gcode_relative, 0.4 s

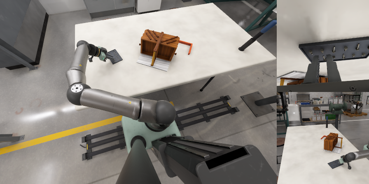R 602 185 31, 14 -65 -74, 98 22 0, 13. Base. Camera -11 134 622, 39 -11 -91, -28 -96 0

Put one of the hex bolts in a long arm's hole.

G91 G1 X0.1 Y0.0 Z-7.2
